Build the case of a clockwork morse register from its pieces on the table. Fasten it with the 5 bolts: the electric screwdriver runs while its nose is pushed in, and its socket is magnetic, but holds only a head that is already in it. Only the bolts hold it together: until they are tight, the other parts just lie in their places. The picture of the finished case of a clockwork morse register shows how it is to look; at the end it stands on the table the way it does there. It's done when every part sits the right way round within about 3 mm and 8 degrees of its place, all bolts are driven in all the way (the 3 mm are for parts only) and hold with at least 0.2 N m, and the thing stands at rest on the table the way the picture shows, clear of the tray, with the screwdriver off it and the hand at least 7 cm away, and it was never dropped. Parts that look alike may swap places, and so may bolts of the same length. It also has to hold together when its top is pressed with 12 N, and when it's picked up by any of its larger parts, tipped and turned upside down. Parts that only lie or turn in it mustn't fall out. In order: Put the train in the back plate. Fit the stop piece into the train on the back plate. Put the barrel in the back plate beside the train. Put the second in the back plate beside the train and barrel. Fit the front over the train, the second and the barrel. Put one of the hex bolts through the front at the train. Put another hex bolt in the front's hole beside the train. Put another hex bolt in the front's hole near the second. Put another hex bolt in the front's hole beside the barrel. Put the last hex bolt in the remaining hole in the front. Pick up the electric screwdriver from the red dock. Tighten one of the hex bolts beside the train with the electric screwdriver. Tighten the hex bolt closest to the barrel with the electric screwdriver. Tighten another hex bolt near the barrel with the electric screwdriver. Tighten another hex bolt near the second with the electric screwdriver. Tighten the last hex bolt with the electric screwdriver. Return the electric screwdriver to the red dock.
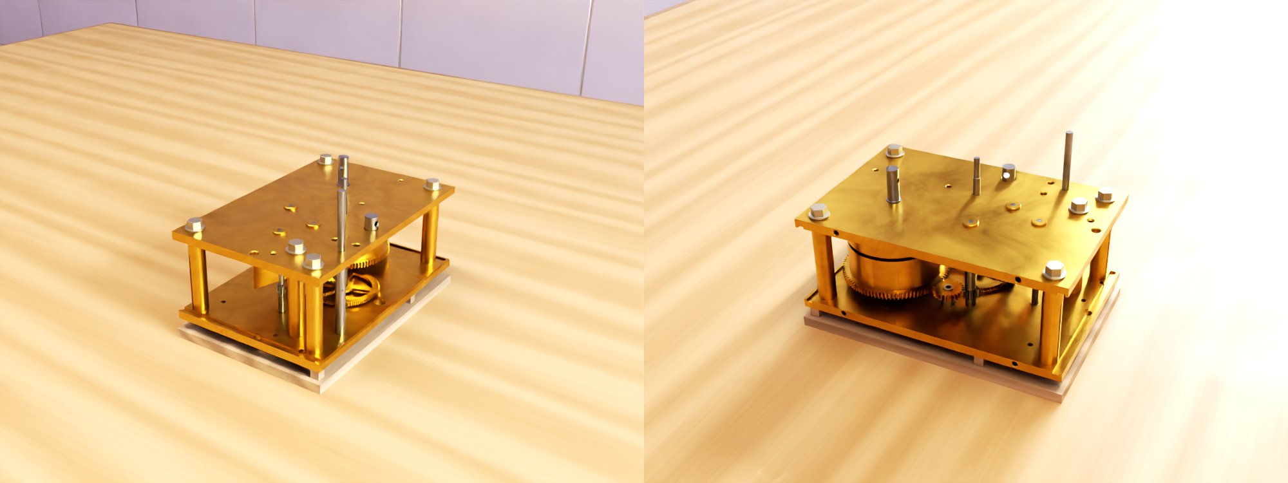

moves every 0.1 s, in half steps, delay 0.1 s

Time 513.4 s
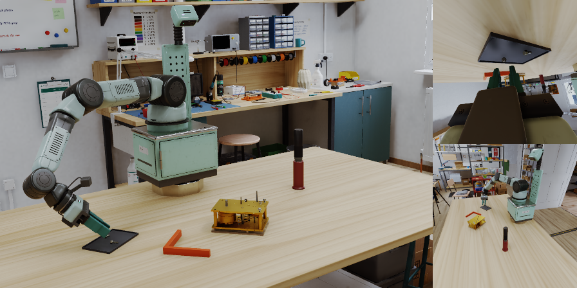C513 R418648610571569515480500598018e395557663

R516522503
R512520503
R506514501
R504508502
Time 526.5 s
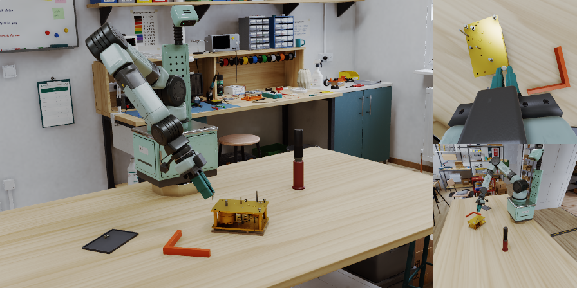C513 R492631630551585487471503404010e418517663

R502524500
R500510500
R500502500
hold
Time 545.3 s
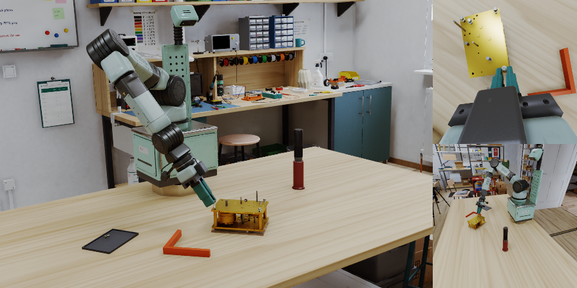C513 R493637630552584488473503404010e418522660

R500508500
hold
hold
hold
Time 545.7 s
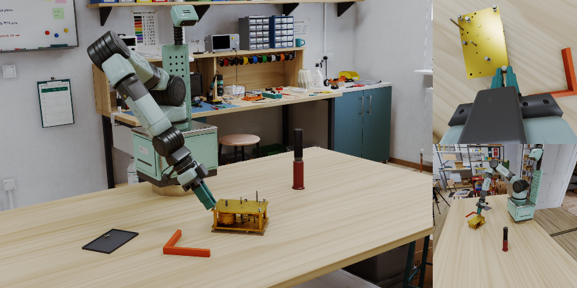C513 R493639630552584488473503404010e419523659

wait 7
R500504500
R500506500
R500506500
R500506500500500500514
R500504500500500500505
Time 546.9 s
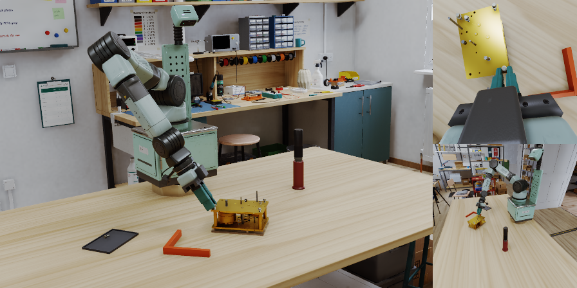C513 R493639630552584488473503404010e419524659

hold
hold
hold
hold
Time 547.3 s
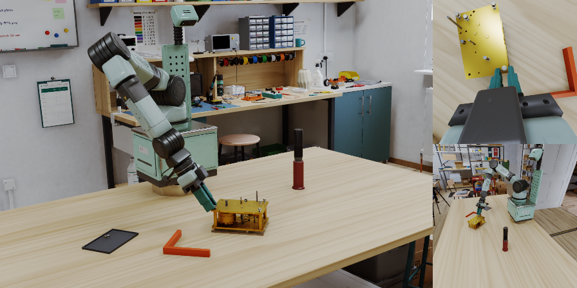C513 R493640630552584488473503404015e419524658

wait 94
R498492500
R494480500500500500504
R478470498506508503500
R457464496515516507503
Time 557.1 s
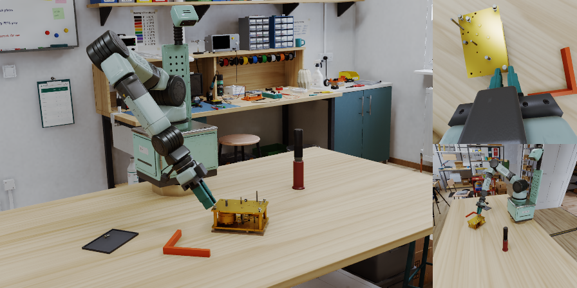C513 R492637630552585488473503404015e418523660

R433478492525530512500
R411504487536544517500
R399520486544552520500
R399524488546552520503e488510501
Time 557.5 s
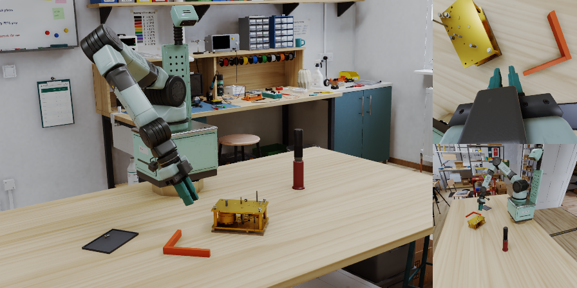C513 R476635628541591495448519417018e413518665

R399522488544552522500
R397522489544554522504
R403520488544552522500
R403520488546552522500e500536480
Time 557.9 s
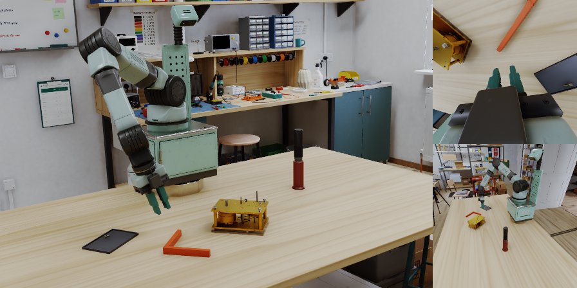C513 R453640626528595514417531454022e412520664

R405518488544552522500
R405518490544552522500
R407516488544552522500
R409518488544552520504
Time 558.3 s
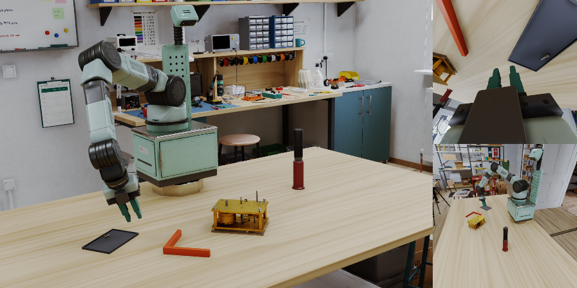C513 R433643624522591536403524500022e412529660

R415516489542548521500
R421514491538544519500
R441510491527532514497
R461508495519522508500
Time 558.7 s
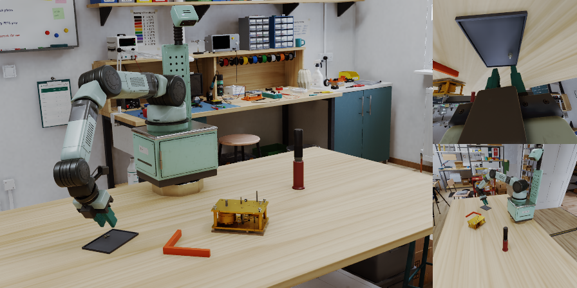C513 R415646621526581553408505538026e411547654

R480504498510512505500
R492502499502504504507
hold
R500500500500498500500
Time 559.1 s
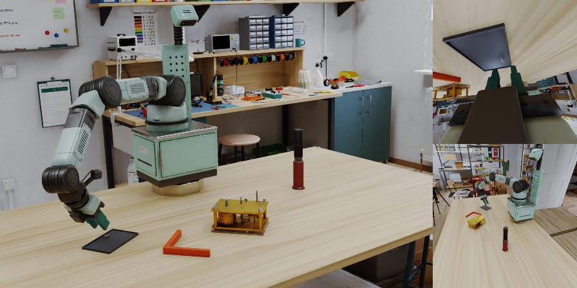C513 R411647621528578556411500545026e411554653

hold
hold
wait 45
R500500500500500500503
R502504502
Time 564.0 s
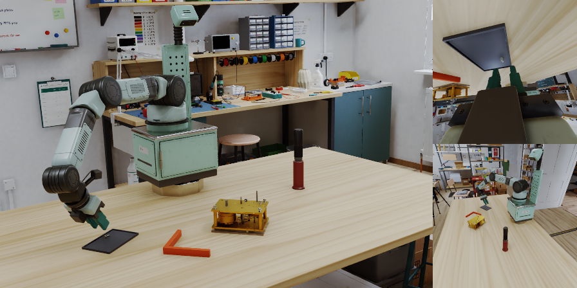C513 R411647621527578556410500544023e411554653

R502508504500500500494
R506514505
R509520509500500500490
R511524511
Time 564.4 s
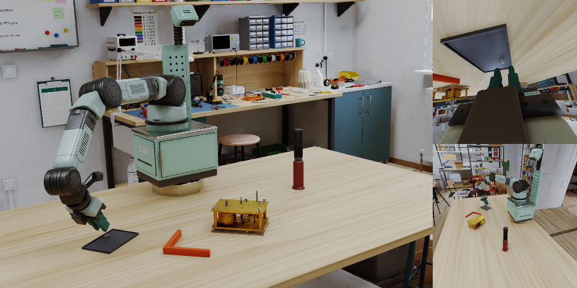C513 R412649622527578556410500544016e411555653

R509522509
R507518507
R502512506e492508503
R500508504
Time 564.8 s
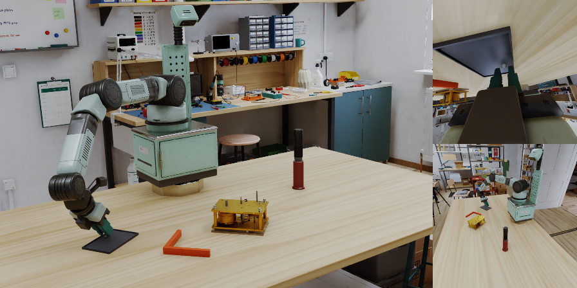C513 R414653624527578556410500544016e412556653

R500506502
hold
R502502500
R500502502
R500502502500500500483
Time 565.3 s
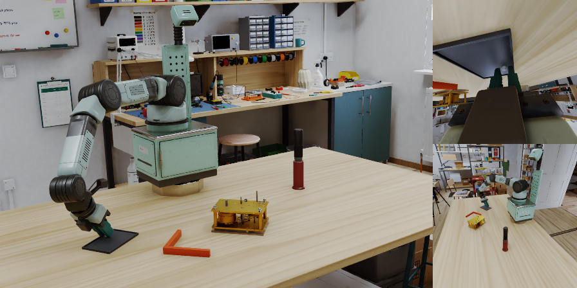C513 R414655624527578556410500544016e411557653

hold
hold
hold
hold
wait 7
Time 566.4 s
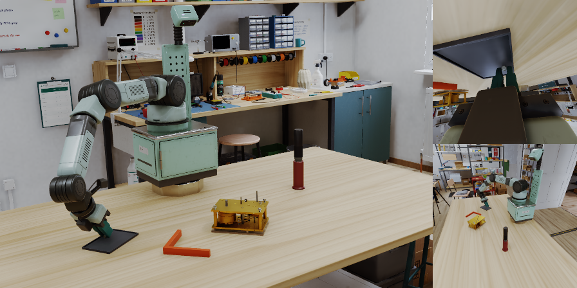C513 R414655624527578556410500544010e411557653

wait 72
R500498500
R502490500
R504474502498496500500
R514456505492490503500
R529450510484480505500
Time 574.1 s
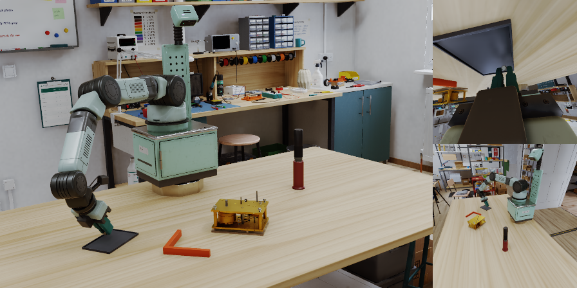C513 R415651625526579556409500542010e411554653

R554464520473464508500
R570478526463452509500
R580482525458444507500
R582484523458446502500
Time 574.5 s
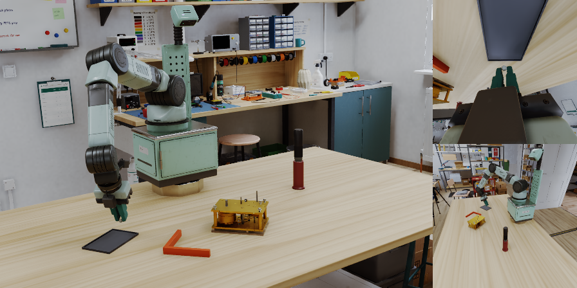C513 R427644629506591541401500514010e418530656

R586484523458446498500e551416530
R586482523457446494500
R590480525459446489500
R592480524461446485500
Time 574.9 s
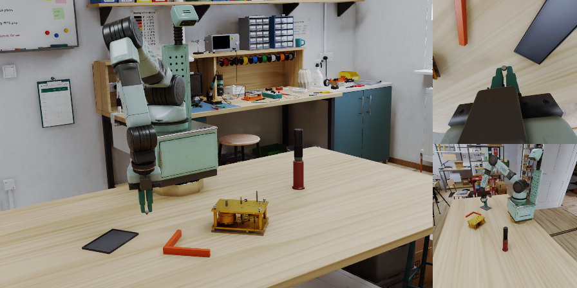C513 R446640633498599510404500473010e430512662

R592480524462446481500
R595478526464446477500
R599478528468448473500
R601478530469446468500
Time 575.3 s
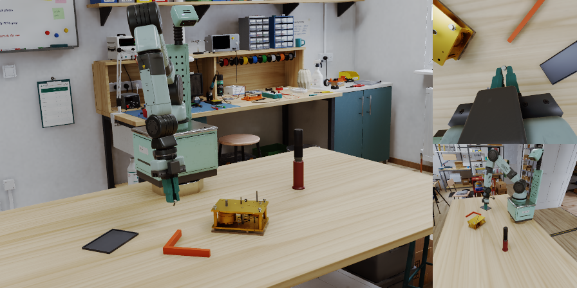C513 R466636639513598484422500437010e447500668

R599478532471446466500
R599478534475446464500
R597480534481448461500
R587490533485454465500
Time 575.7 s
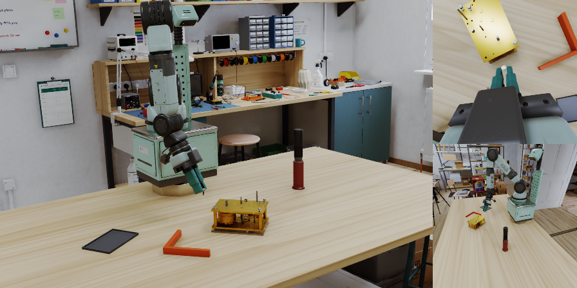C513 R487631646545587477454501411010e456499669

R560516523490468475500
R531534509495482486500
R512534503
R502524500500498498500
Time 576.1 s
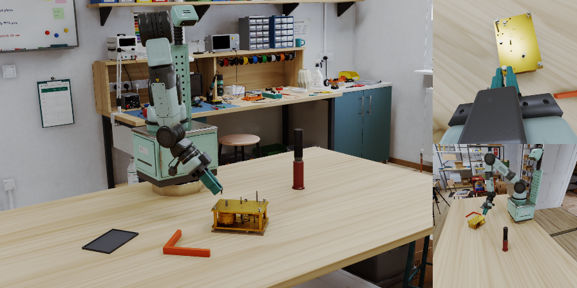C513 R499635650562577483473500404010e455507662

R498512498
hold
hold
hold
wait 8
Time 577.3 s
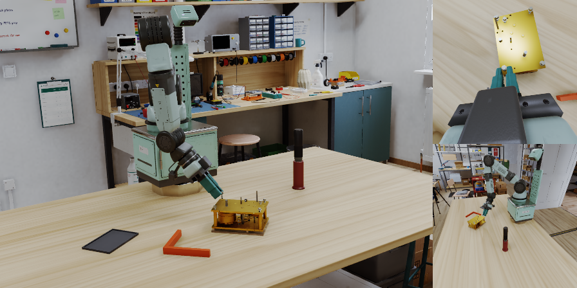C513 R498637650562577483474501404010e455510659

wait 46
R500502500496500500500
R500506500492500503500
R500508500
R500508500496500502500
R500506500
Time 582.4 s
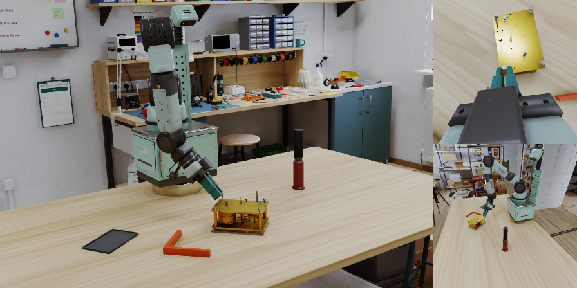C513 R498638650561577481474497404010e457511659

hold
hold
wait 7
R500502500
R500504498
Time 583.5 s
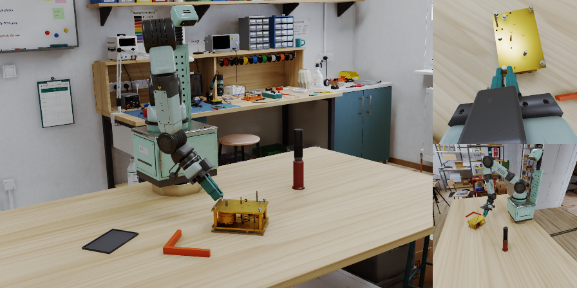C513 R498639650561577480474496404010e458512659

R500506498500500500515
R500504500500500500505
hold
R500500500
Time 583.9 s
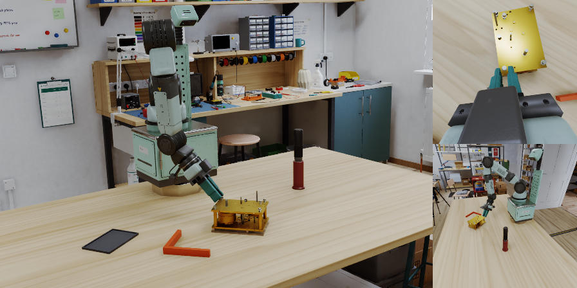C513 R498639650561577480474496404015e458513658

hold
hold
hold
hold
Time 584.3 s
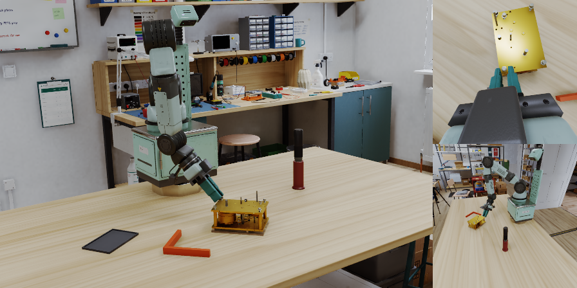C513 R498639650561577480474496404015e458513658

hold
hold
hold
hold
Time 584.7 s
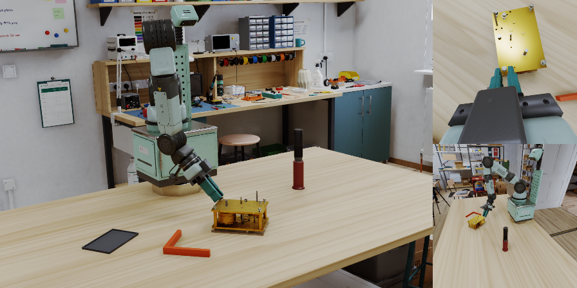C513 R498639650561577480474496404015e458513658

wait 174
R498494500
R494484502
R497468506500500500505
R501448514502502502500
R520440526505504508508
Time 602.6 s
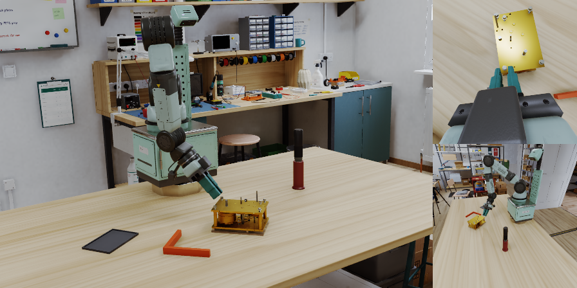C513 R498636651561577480474496404015e457509660

R547444538505504512500
R568448548507506513507
R575452554507506515500
R573456558507506517506
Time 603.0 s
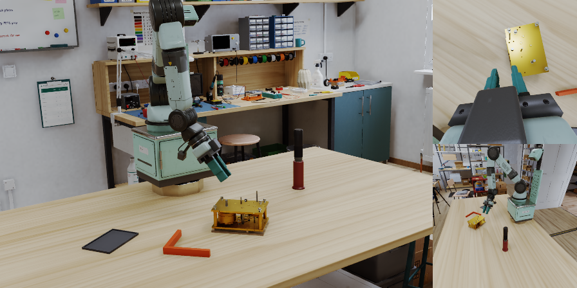C513 R506624658554582481470498405030e465495675

R573460560507506517500
R573462560509508515507
R573466560509508515500
R572468564507506515506
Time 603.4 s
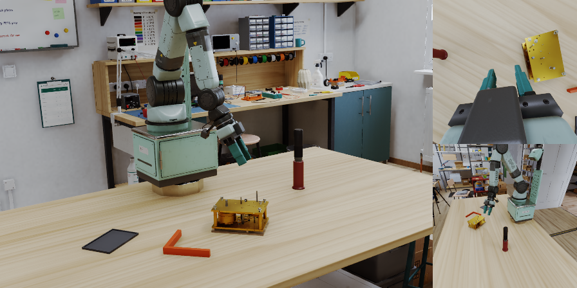C513 R522615671543589484465499406043e476485693

R572468568507506515500
R570468568507506517506
R568470571507506517500
R566472573509506515504
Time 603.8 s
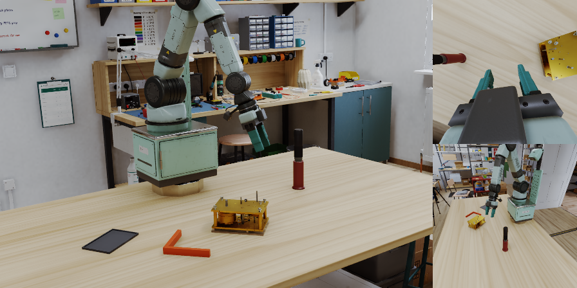C513 R538608685530594487461500408055e484481709

R567472577509506515500
R564474575507506515500
R563476577507506515500e536512523
R563478583507508517500
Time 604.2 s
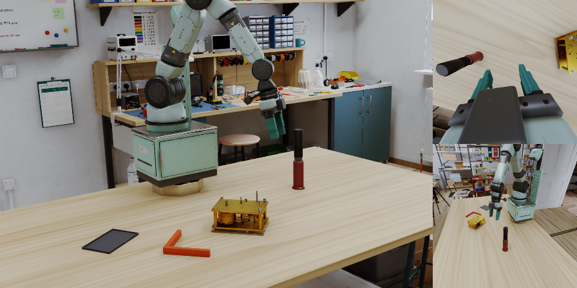C513 R552602701518598492456501410059e491481719

R557480582507508517500
R553484582509506515500
R546492572509504513500
R535496557505504510500
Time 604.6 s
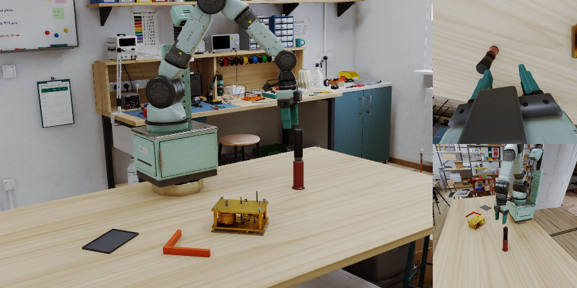C513 R565597719506600497451500413059e500485723

R521498538502504506500
R512498521502502504500
hold
hold
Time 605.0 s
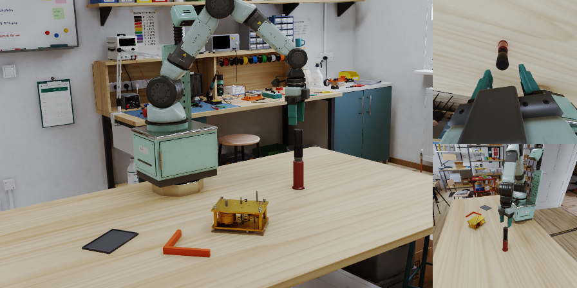C513 R570596728500600500449500414059e505488726

hold
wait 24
R500500500500500500503
R502506500
R504512500500500500492
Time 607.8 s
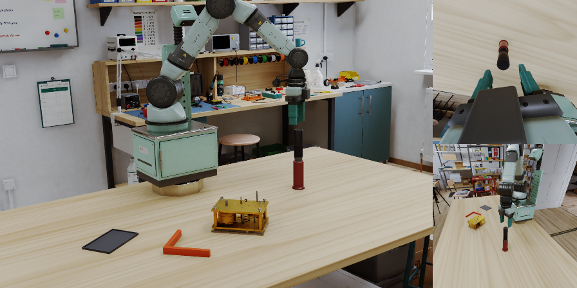C513 R571596728500600500449500414059e505489726

R506524501
R506534501500500500486
R504546500
R502552500
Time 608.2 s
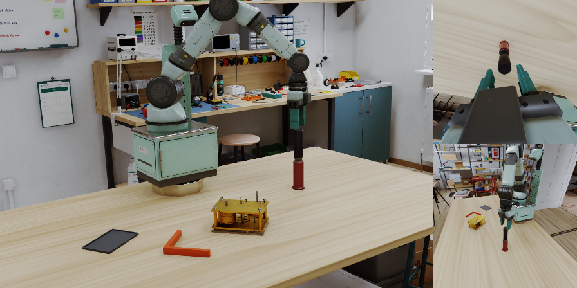C513 R572601728500600500449500414048e508491725

R502556500
R502554500500500498496
R500552500
R498546500
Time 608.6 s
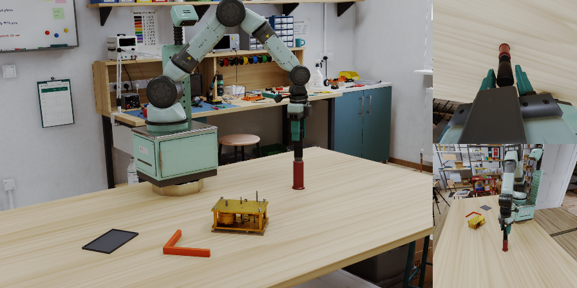C513 R572613728500600500449500414044e514496725

R500534500
R500522500
hold
R500502500
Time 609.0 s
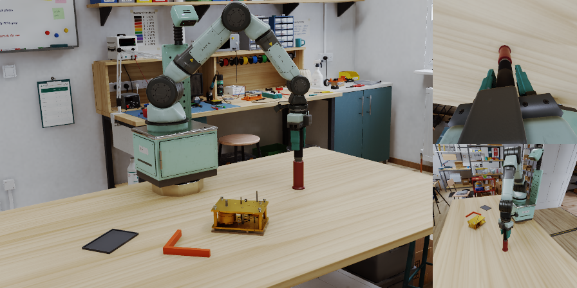C513 R572621728500600500449500414044e518500725

R500500500500500500460
R500500500500500500460
R500500500500500500460
R500500500500500500462
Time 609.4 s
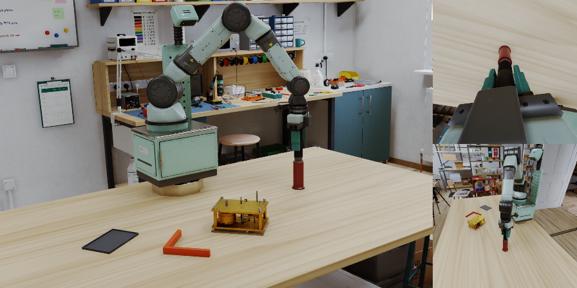C513 R572621728500600500449500414033e519500725

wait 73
R500498500
R500490500
R500476500
R500452500
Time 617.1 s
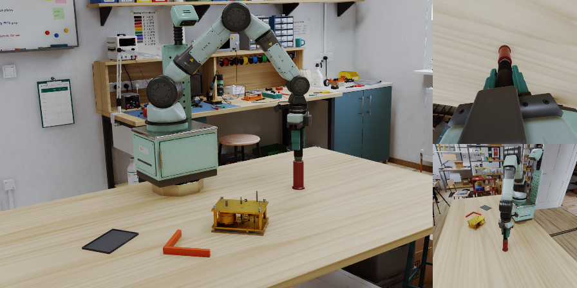C513 R572620728500600500449500414033e518500725

R502432500
R502424500
R500420500
R500418500
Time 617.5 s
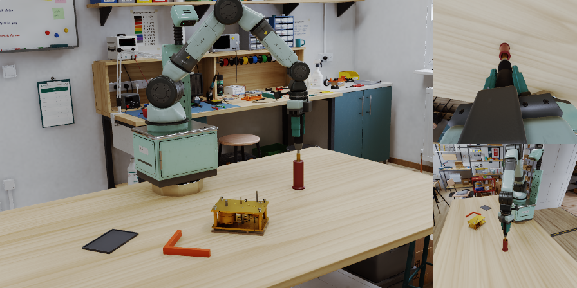C513 R572606728500600500449500414033e512494725

R498422496
R487440469500504500500
R475462438500510500500
R465482415500514502500
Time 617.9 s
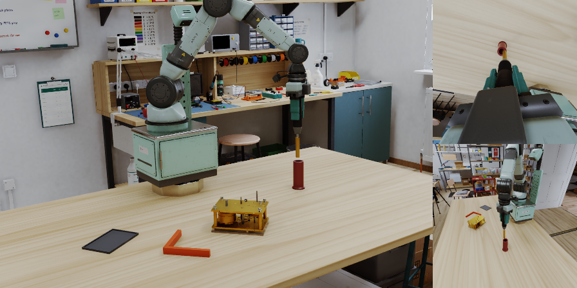C513 R570591723500600500447500415033e503487725

R460494403500514500500
R455500399500516500500
R455500399500516500500
R455498397500516500500
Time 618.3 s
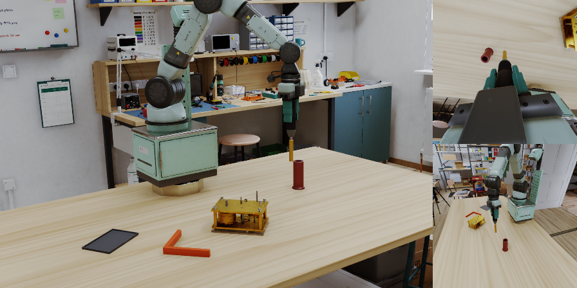C513 R561590703500600500438500422033e497484719

R455498397500516500500
R455500399498516500500
R456500401498514502500
R455500399500514502500
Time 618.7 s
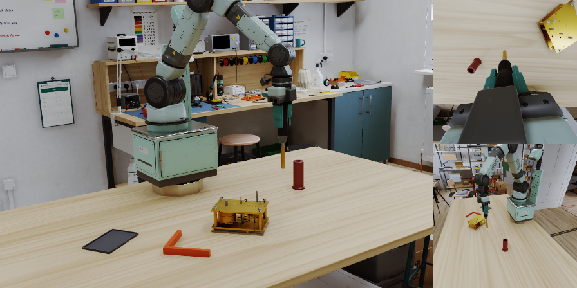C513 R551590681500600500429500429033e492484712

R455502399500516500500
R457500399500516500500
R455500397498516500500
R458502403498514500500
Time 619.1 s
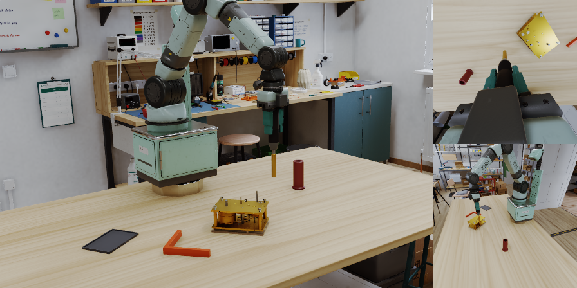C513 R541591659500600501421500438033e490485703

R458506405500514500500
R470522432500512500500
R480538455
R492538481500504500500
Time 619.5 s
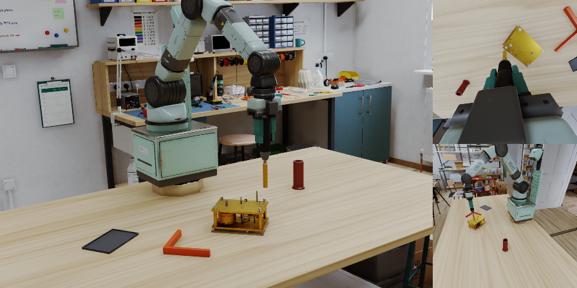C513 R534595642500600500416500446033e489489694

R498528494500502500500
R500514500
hold
hold
